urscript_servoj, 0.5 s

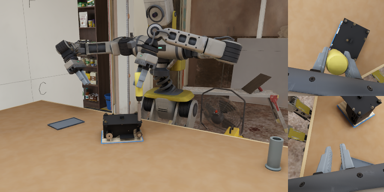R joints 70 77 -67 110 -59 79 -78, 371 -251 200, -7 60 -79, 96 26 11, 20. L joints 88 41 -74 110 84 -86 28, 461 103 239, 27 -23 -94, -65 -76 0, 34. Torso joints 370. Base. Camera 1280 602 418, -84 -48 -23, -50 87 0
servoj([1.2254, 1.3488, -1.1754, 1.9149, -1.0282, 1.3803, -1.3627]) # right
rq_move(210) # right
servoj([1.5385, 0.7172, -1.2926, 1.9167, 1.4673, -1.5026, 0.4848]) # left
rq_move(176) # left
set_torso([0.370])
set_base([0.000, 0.000, 0.0000])

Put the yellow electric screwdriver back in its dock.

servoj([1.2260, 1.3482, -1.1753, 1.9161, -1.0291, 1.3801, -1.3605]) # right
servoj([1.5927, 0.7328, -1.2456, 1.8909, 1.5387, -1.5690, 0.4519]) # left
rq_move(199) # left
set_base([0.000, 0.000, 0.0004])
